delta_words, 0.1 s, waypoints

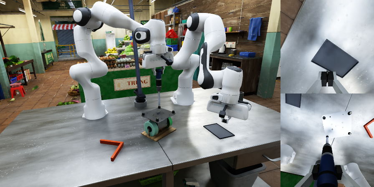R 96 204 1004, 1 100 -1, -84 1 -54, 31. L 436 454 863, -7 100 -2, -78 -5 62, 3. Camera 541, -1 31 95, 100 5 0

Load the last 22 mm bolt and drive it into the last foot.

R left 1 down 6 tipaway 0 close 31 L left 6 up 9 away 6 ccw 13 tipleft 4 close 3
